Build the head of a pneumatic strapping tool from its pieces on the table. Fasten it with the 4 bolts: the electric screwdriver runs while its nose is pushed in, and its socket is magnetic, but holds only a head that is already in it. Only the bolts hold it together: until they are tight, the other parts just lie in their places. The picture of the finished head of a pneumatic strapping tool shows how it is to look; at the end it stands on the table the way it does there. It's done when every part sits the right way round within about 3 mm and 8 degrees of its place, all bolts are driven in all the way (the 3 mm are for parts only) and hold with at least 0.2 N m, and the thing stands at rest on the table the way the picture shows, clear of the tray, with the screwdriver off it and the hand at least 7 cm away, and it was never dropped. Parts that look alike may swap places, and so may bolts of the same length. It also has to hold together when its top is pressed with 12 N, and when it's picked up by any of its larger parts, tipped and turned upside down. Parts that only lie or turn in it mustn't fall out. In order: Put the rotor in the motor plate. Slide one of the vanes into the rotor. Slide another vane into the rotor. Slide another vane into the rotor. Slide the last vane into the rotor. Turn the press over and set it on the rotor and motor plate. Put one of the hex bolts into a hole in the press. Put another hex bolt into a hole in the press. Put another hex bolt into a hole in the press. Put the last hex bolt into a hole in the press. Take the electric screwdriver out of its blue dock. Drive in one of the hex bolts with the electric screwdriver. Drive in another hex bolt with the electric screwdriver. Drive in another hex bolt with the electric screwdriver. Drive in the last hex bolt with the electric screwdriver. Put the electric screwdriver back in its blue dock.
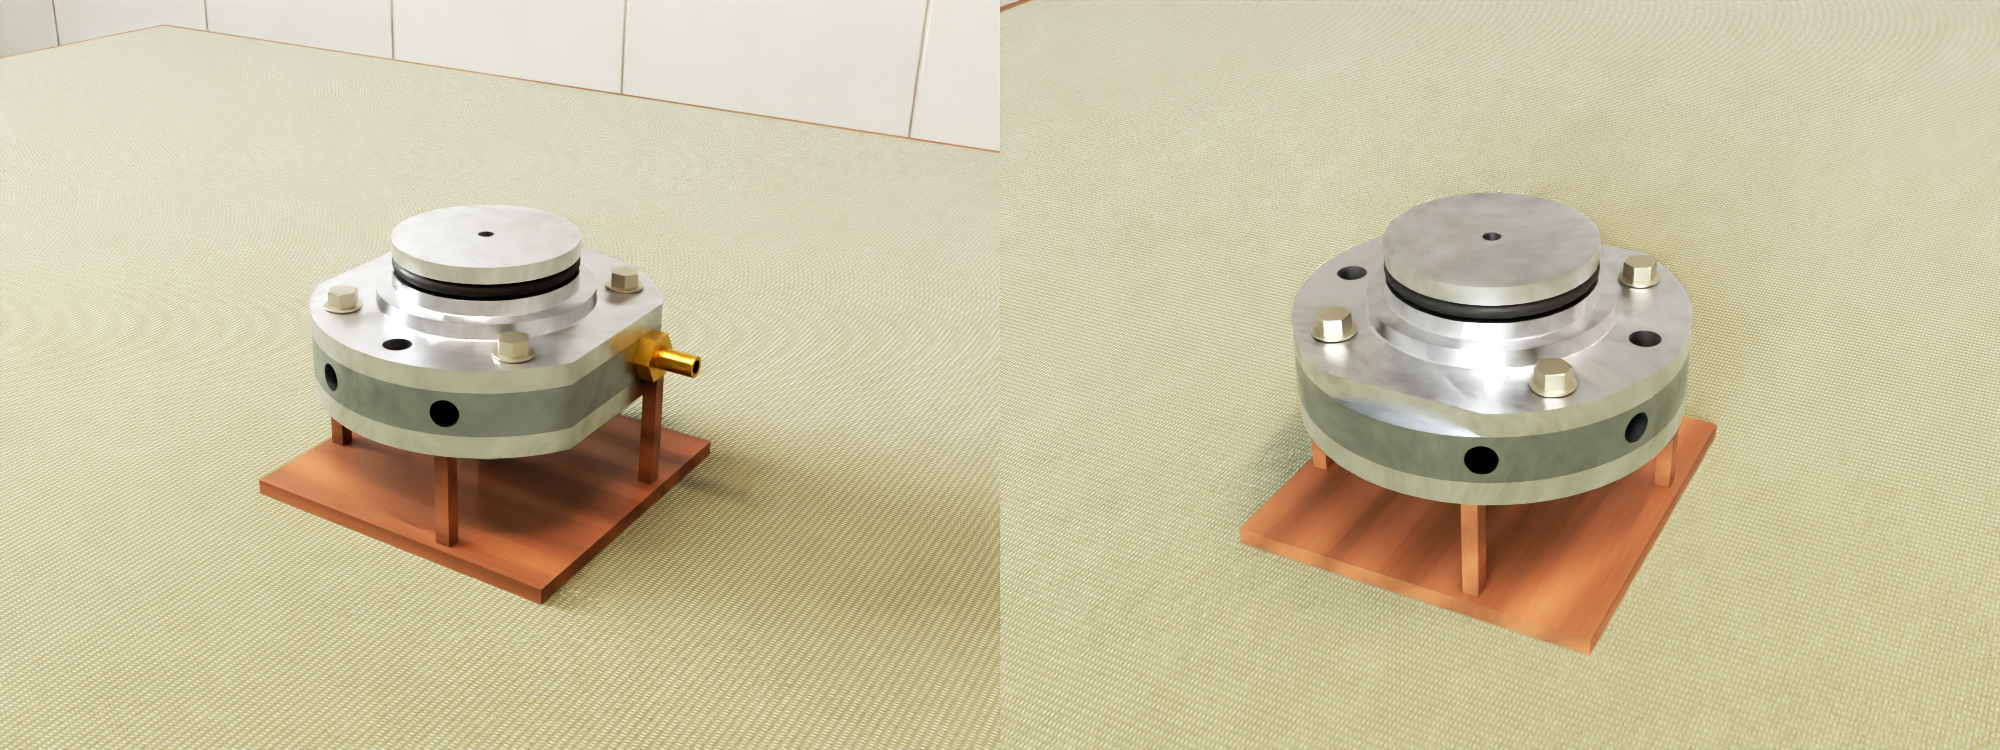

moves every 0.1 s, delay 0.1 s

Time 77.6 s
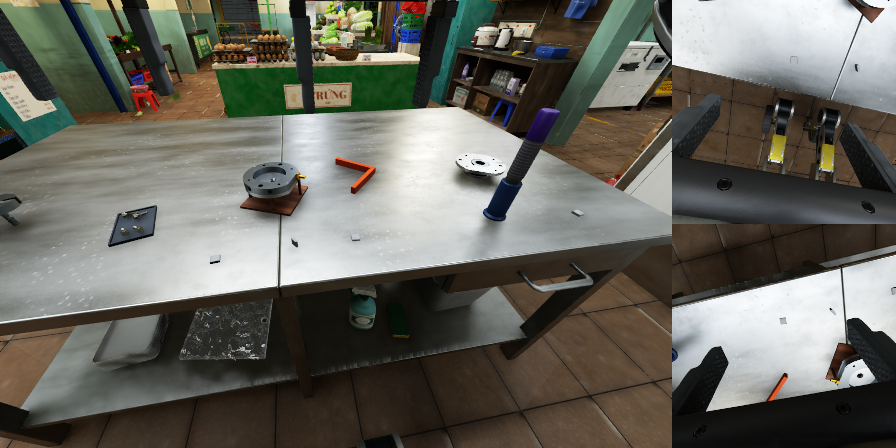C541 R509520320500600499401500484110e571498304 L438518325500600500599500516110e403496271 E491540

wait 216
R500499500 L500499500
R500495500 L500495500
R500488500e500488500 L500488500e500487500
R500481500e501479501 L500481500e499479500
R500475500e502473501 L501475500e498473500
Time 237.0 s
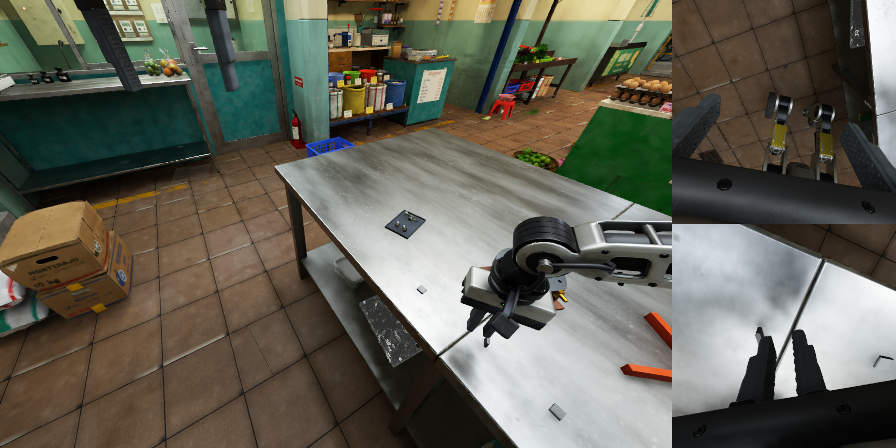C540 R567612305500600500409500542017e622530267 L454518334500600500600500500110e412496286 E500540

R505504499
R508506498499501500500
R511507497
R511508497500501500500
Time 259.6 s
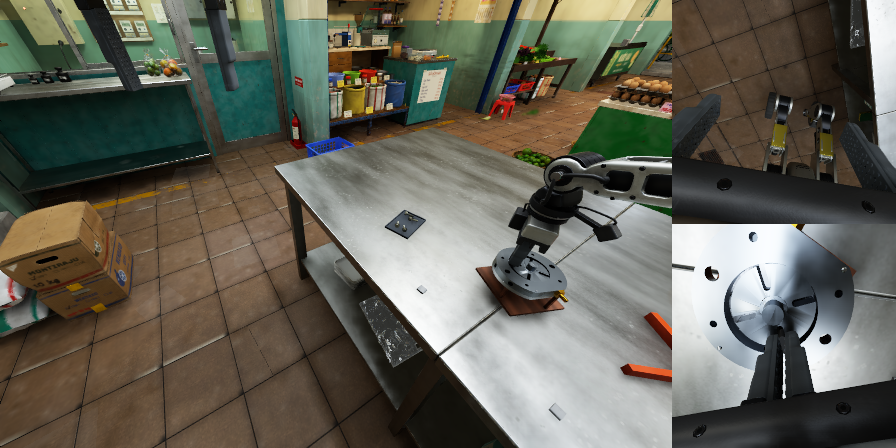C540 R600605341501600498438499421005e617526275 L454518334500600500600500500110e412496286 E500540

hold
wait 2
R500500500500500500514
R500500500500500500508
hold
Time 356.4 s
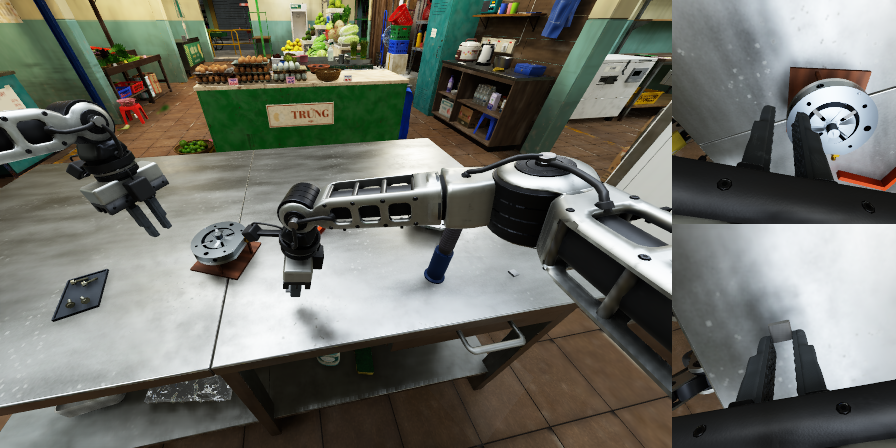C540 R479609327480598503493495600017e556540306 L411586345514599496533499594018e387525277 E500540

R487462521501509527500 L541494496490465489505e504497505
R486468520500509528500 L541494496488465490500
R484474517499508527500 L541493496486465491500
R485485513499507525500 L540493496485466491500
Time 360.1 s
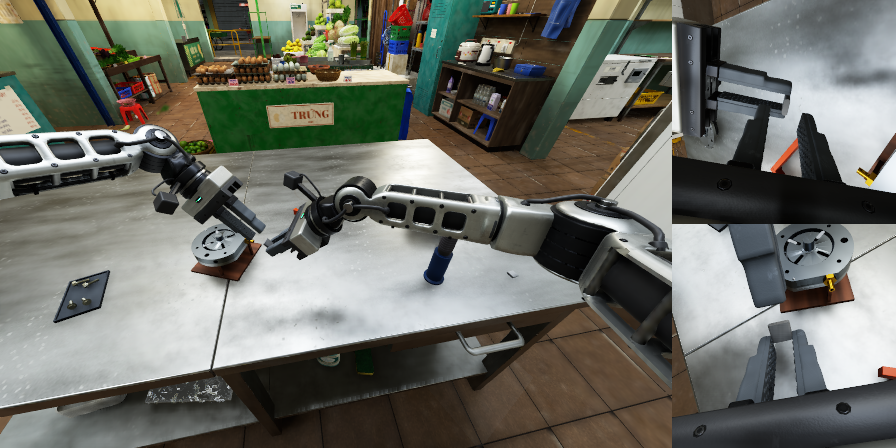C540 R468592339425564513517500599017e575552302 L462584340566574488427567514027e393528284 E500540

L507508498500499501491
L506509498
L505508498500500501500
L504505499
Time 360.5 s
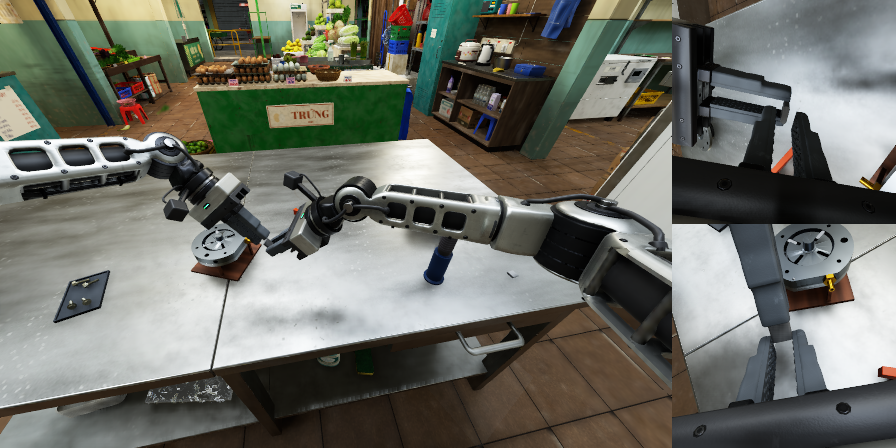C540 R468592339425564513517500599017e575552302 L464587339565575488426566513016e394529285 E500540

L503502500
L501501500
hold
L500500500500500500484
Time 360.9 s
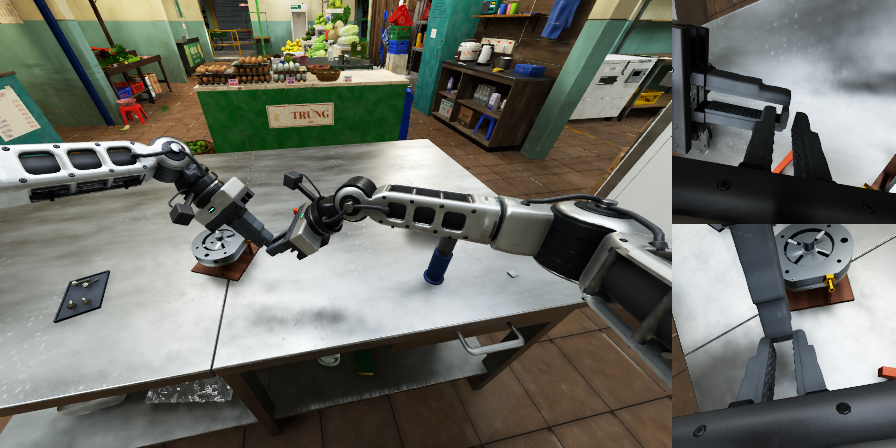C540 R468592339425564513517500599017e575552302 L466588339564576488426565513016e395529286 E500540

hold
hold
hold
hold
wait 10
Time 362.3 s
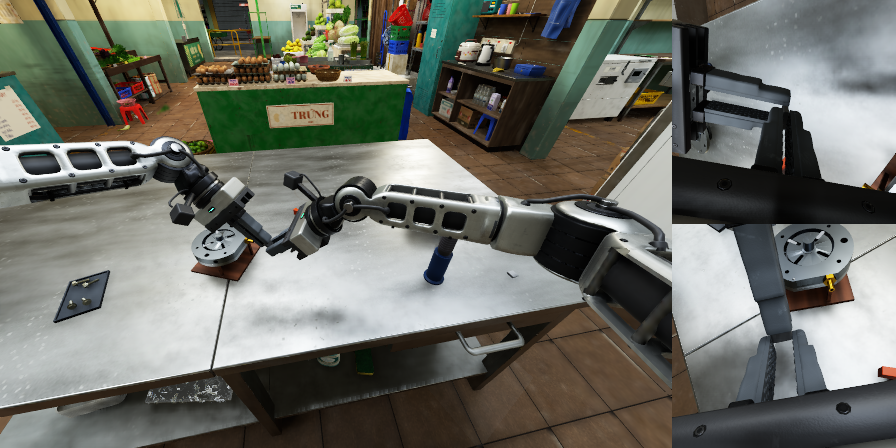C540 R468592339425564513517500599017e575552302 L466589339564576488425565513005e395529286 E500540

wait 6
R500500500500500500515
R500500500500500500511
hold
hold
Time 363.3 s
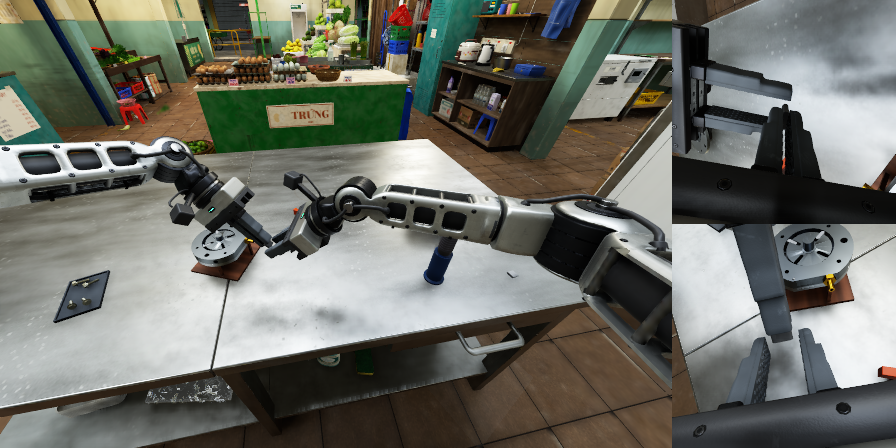C540 R468592339425564513517500599028e575552302 L466588339564576488426565513005e395529286 E500540

L499500500
R503498500 L498498500
R506496498 L494496501500499501500
R512492492500500499500 L488496505497497503500
R518489484500499498500 L481499508494494507500
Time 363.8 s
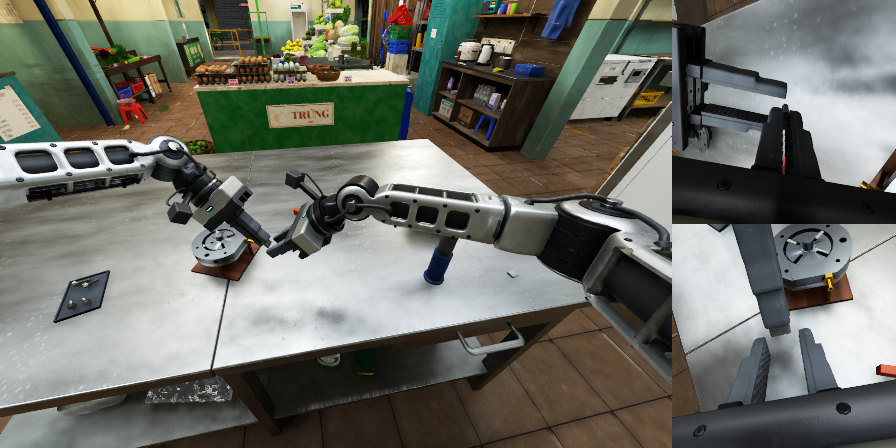C540 R469591338425564513517500599028e576551302 L465588339564576488425565513005e394529285 E500540

R522486474501498496500 L473502512490490512500e509488506
R524484465501498495500 L466505515487487516500
R524483460501497493500 L461508519485484520500
R523484458501497493500 L460511520485481522500
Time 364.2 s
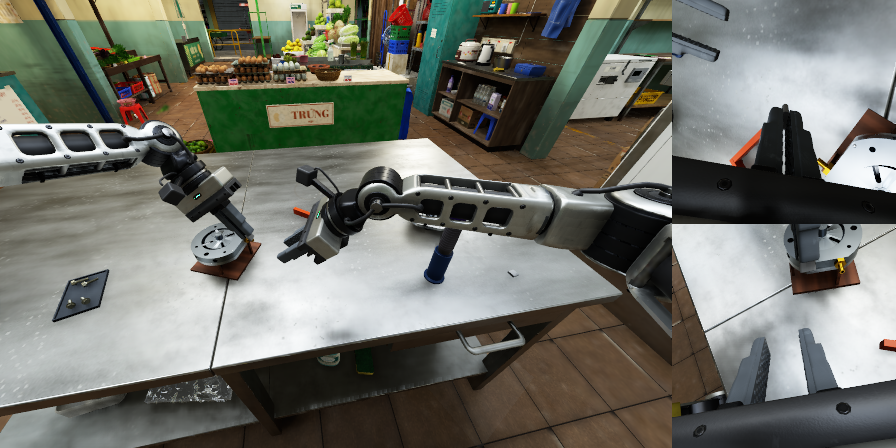C540 R478584328428568512515498599028e586545299 L453587344553583485415553493005e397524288 E500540

R524484457501497493500 L463514518487480523500
R526484458501497492500 L467516515489481523500
R530486464501496492500 L475515511491483521500e522508515
R534490473501496493500 L484514507493485517500
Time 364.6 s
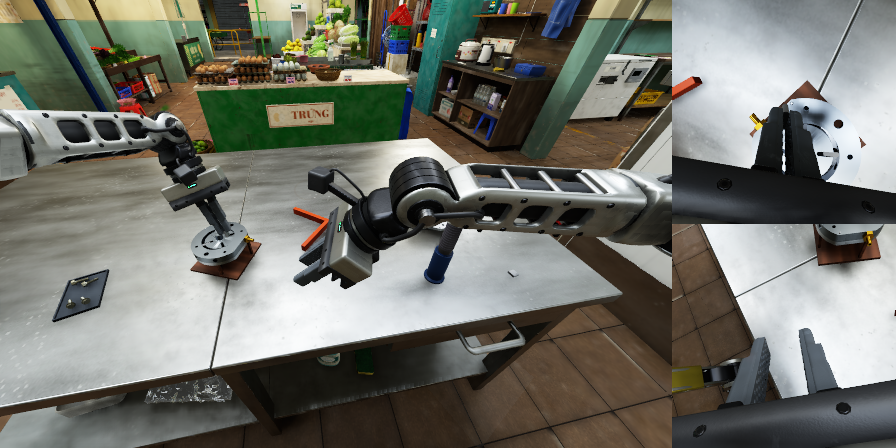C540 R489577310435575511511494599028e596538295 L437593352529593479410519461005e408523295 E500540

R542494485501496493500 L492511504496490511500
R548498494501496492500 L496507502498495507500
R551500500501496492500e533493467
R553502502501496492500 L500501500500499501500e499503500
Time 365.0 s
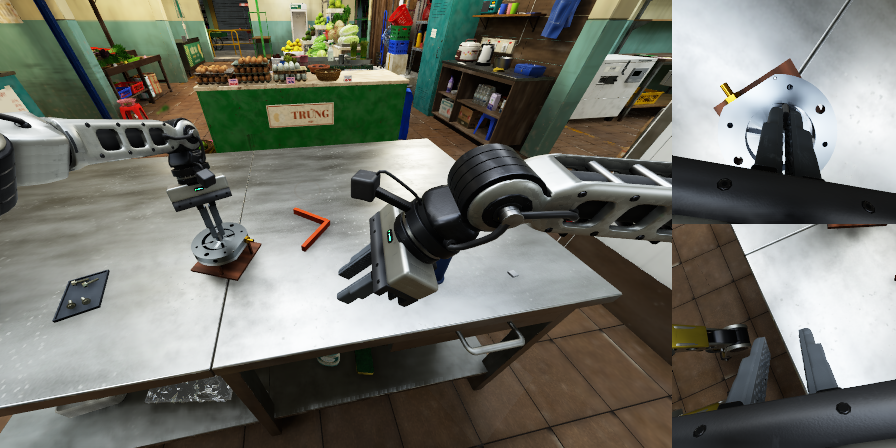C540 R506575302443581510505491600028e609534285 L433598354515596475416499446005e414526299 E500540

R555503503500496493500
R555502503500496493500e526499461
R555500504501496492500
R555501504501496492500
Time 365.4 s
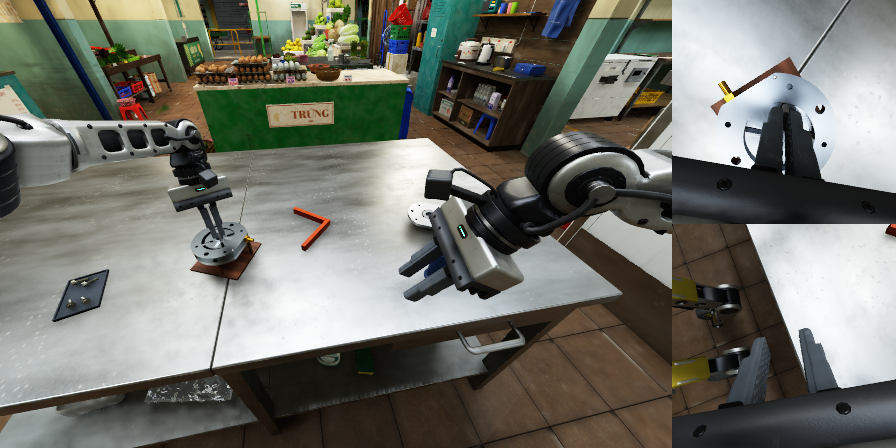C540 R529576303451587508498490599028e622534269 L433598354515596475416499445005e413527298 E500540

R554502505500497493500
R554502506500497493500
R552505509500496492500
R548510513500496492505
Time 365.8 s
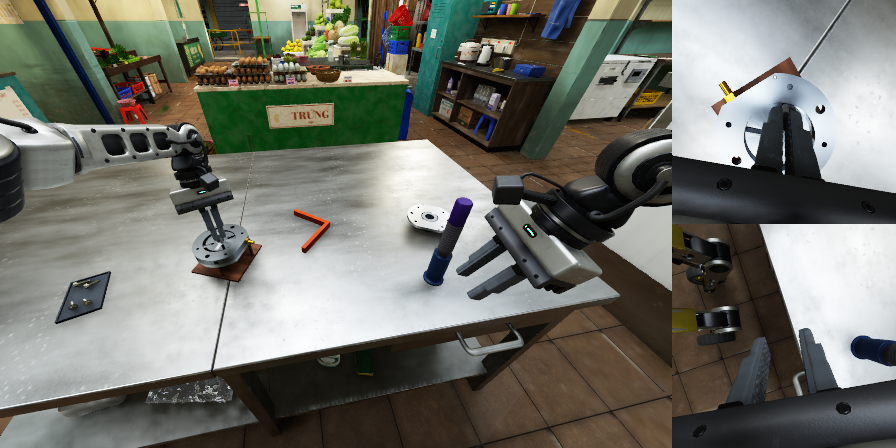C540 R553577306460591507492489599028e628534254 L433599354515596475416499445005e414528299 E500540

R544517520500496493500
R541522525500496493500
R539525529500496492500
R536526531500496492500
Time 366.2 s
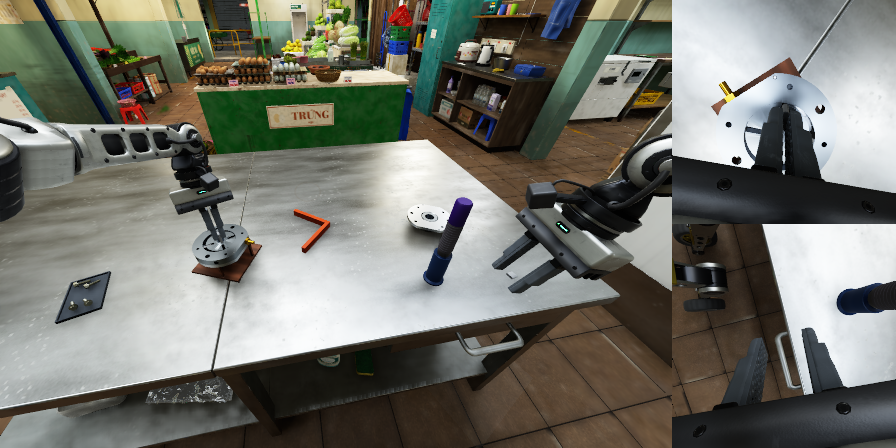C540 R572584314469595504485490598033e629535251 L433599354515596475416499445005e414528299 E500540

R535526531500496493500
R535525531500496493503
R536525531500496493500
R537525531500497492500e491504523
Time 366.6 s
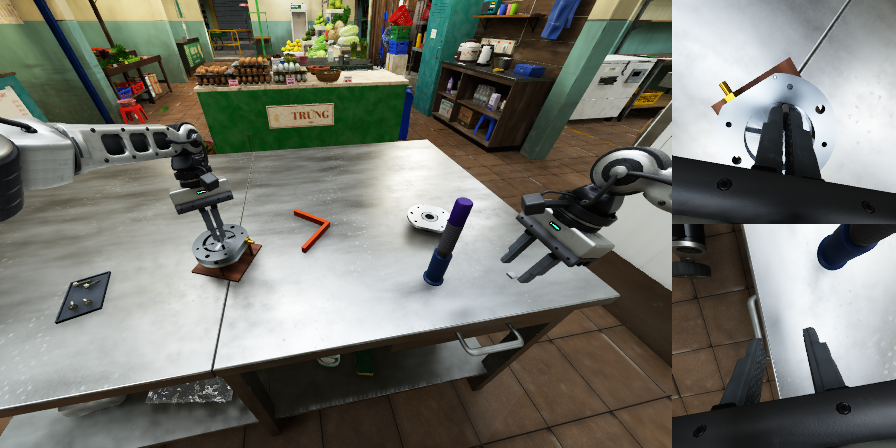C540 R588595327478598502478493597036e626538258 L433599354515596475416499445005e414528299 E500540

R537526531500497492500
R536525531501496493503
R534526529500496493500
R531527526500496493500
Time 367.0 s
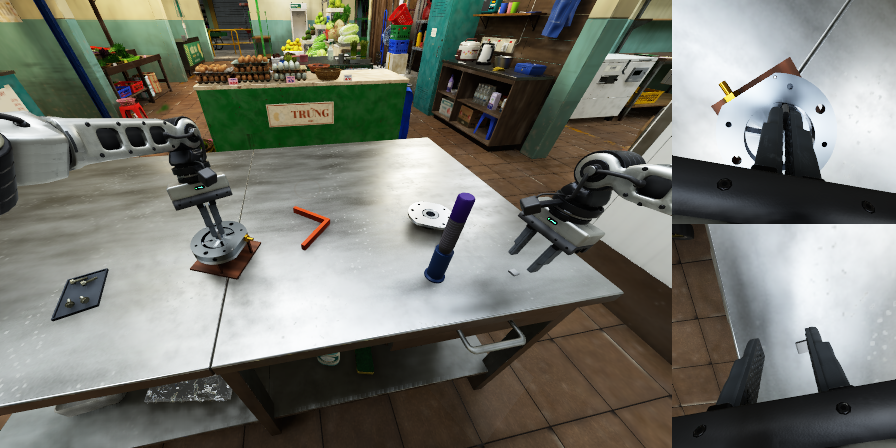C540 R604603340488599501471496596039e622538269 L433597354515596475416499445005e413526298 E500540

R523525521500496493500
R515521514500497494500
R507514508500498496500
R502508503
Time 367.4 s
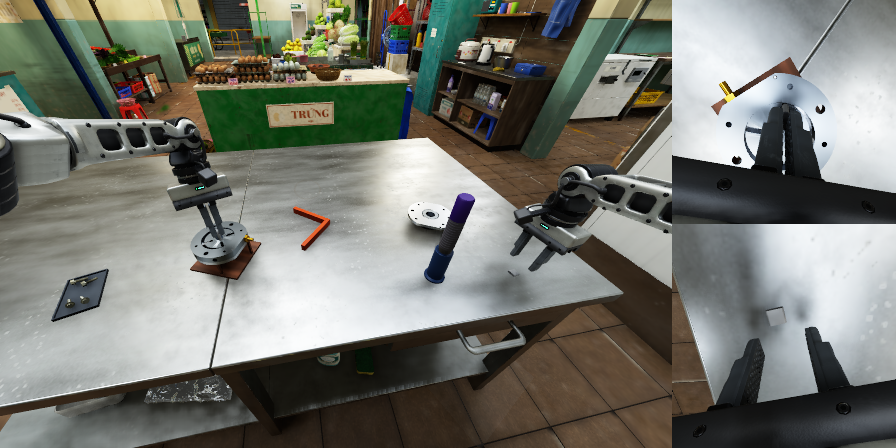C540 R614614348497600499466500594039e615542278 L433597354515596475416499445005e413527298 E500540

hold
R500501501
hold
hold
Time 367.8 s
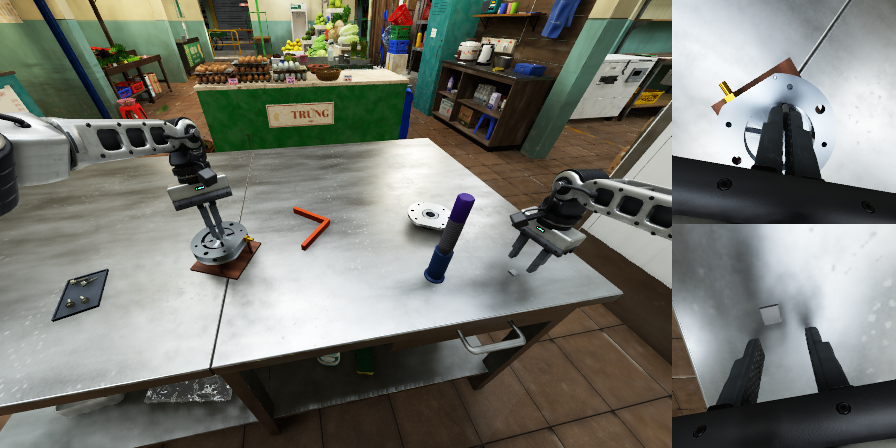C540 R615616349499600499465500594039e613543280 L433597354515596475416499445005e413527298 E500540

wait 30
L500501500
L500502499
L500503499499500500500
L500504499
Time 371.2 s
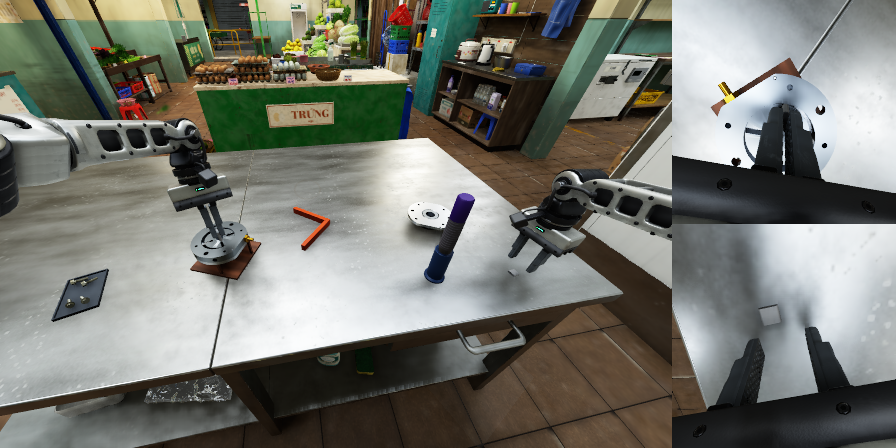C540 R615616349499600499465500594039e613543280 L433598354515596475416499445005e413527298 E500540

L501505499499500499500
L501506499
L500506500499500500500
L499506500
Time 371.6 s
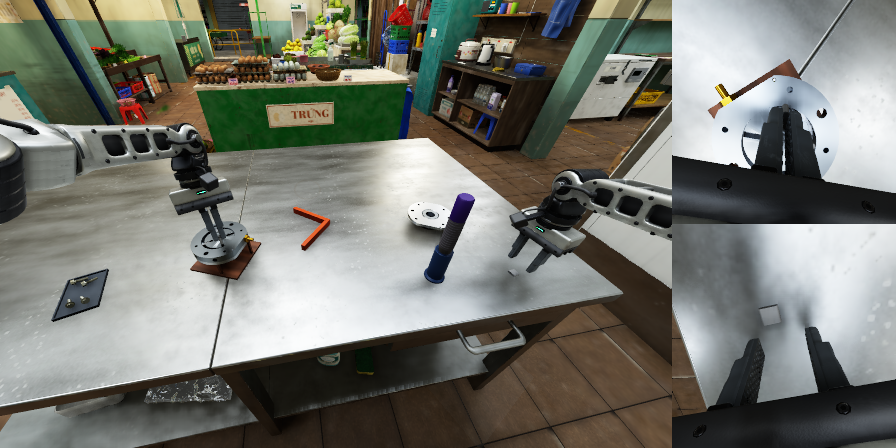C540 R615616349499600499465500594039e613543280 L433600353516595474416499445005e414528299 E500540

L499504500
L499503501
L499502501
L498501501
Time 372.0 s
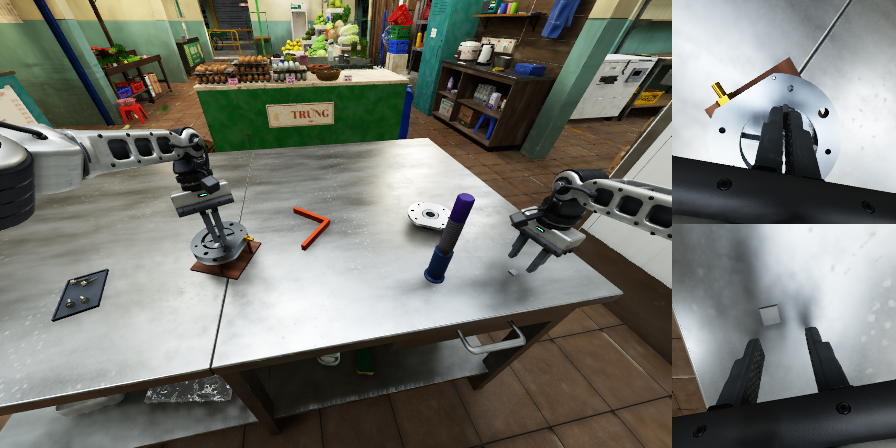C540 R615616349499600499465500594039e613543280 L432602354515595473416498445005e415530299 E500540

L498500502
L499500502501500501500
L499500501504500503500
L500501500507500505500
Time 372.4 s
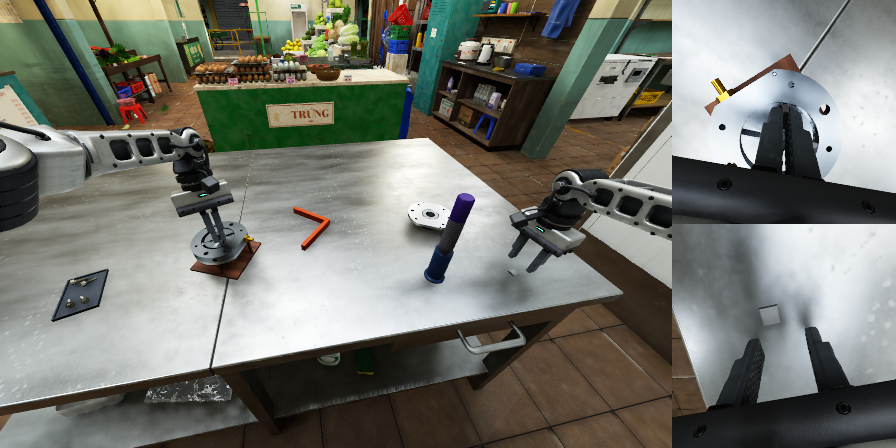C540 R615616349499600499465500594039e613543280 L432602354514596475416498445005e415530300 E500540

L500501499509500506500
L500501499510500506500e483490490
L500501499510500506500
L501501499510500506500
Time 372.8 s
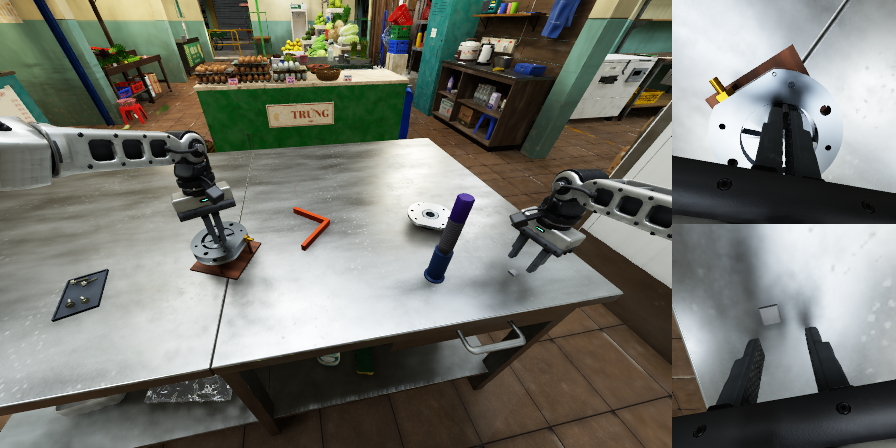C540 R615616349499600499465500594039e613543280 L432602354506599488417498445005e409525296 E500540

L501502499507501505500e490497494
L500503499504501503500
L500505499502501501500
L500505499
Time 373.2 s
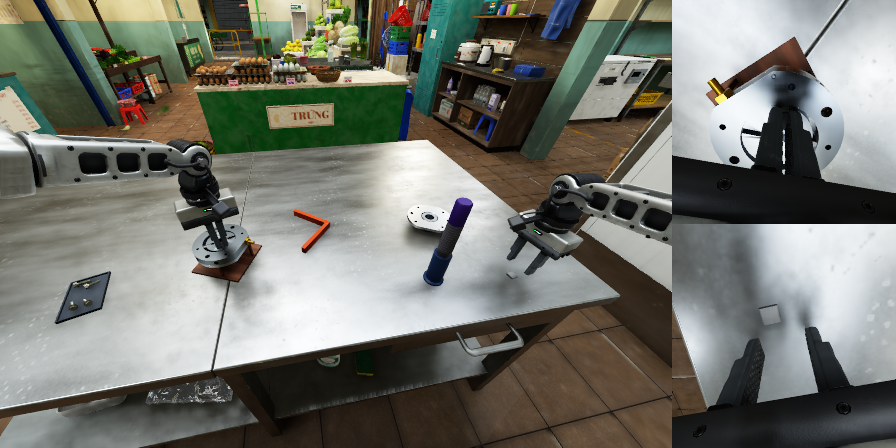C540 R615618349499600499465500594039e613544280 L432606354499600497416498446005e405526294 E500540

L500502499500501500500
hold
hold
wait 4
L500500500500500500515
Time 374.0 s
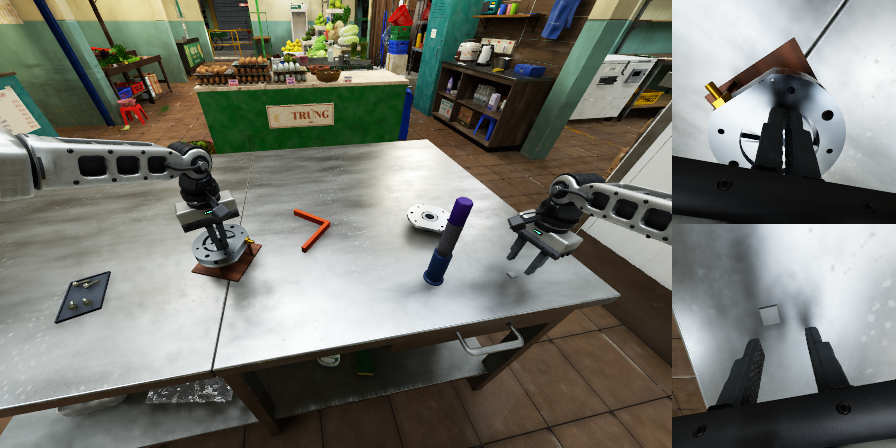C540 R615618349499600499465500594039e613544280 L432606353499600498416498447005e405526293 E500540

L500500500500500500508
hold
hold
hold
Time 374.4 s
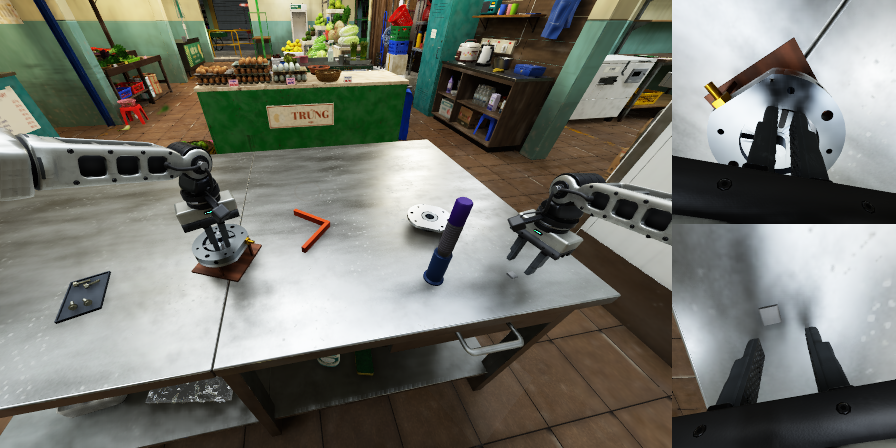C540 R615618349499600499465500594039e613544280 L432606353499600498416498447013e404526293 E500540

L500497500
L500493500
L500488500
L499485500
L499487500
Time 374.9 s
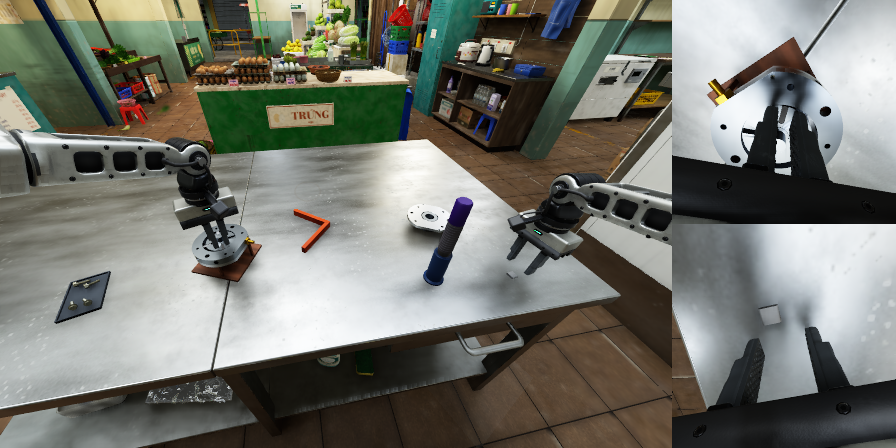C540 R615618349499600499465500594039e613544280 L432603353499600498416498447013e404524293 E500540

L500491500
L500495500
hold
hold
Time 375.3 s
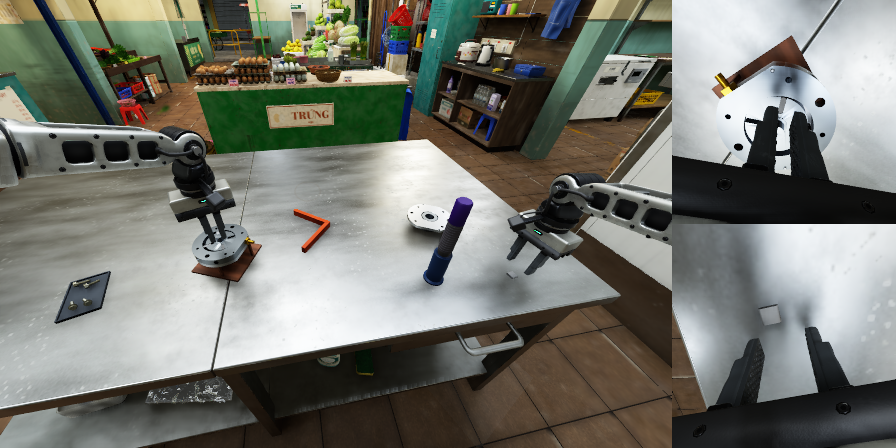C540 R615618349499600499465500594039e613544280 L432599353499600498416498447013e404523292 E500540

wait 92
R499501499500500499500
R499502498500500499496
R499502497
R498503496500501500495
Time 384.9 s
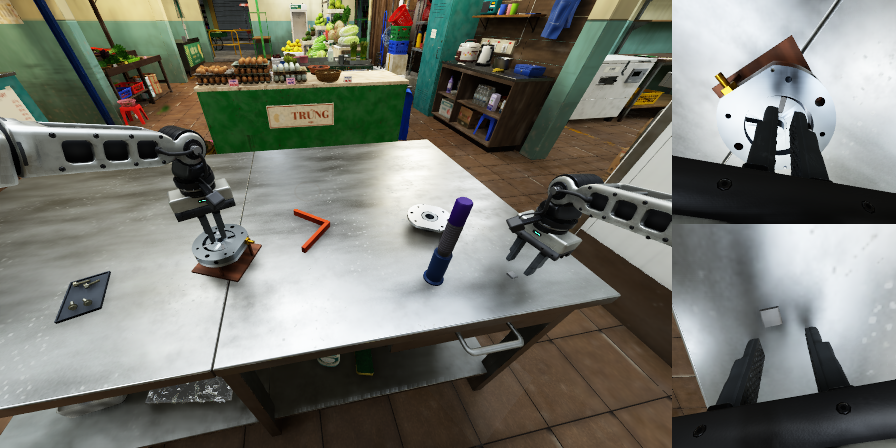C540 R615619349500600499465500594035e613544279 L432599354499600498416498447013e404523292 E500540

R498503496500501500496
R498503497500501500496
R498503497
R498504497
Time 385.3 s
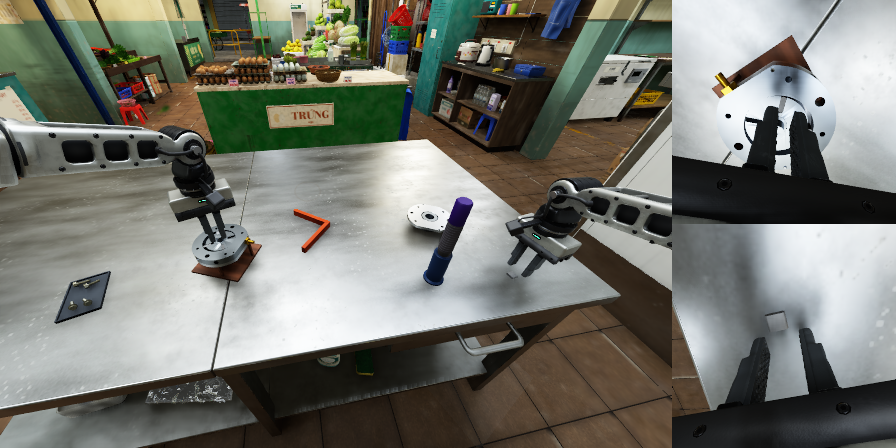C540 R614620348500600500466500594029e614544278 L432599354499600498416498447013e404523292 E500540

R499505498
R500505499
R500505500
R499505500
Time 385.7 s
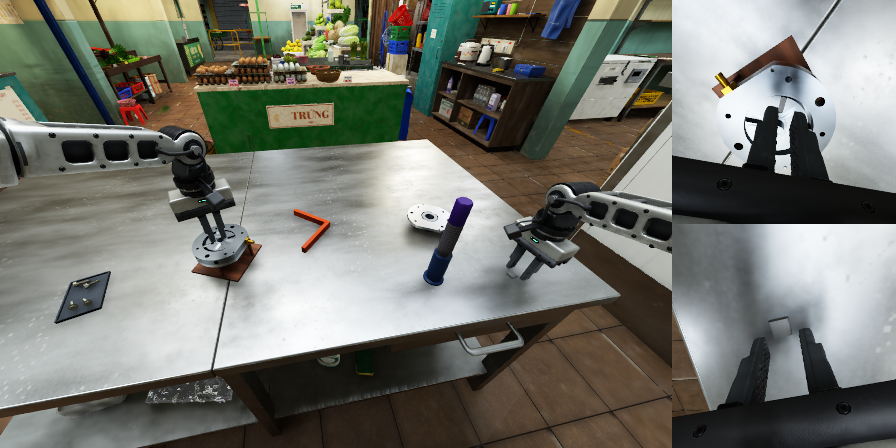C540 R613622347500600499467500594029e614545278 L432599354499600498416498447013e404523292 E500540

R499504500
R500502500
hold
hold
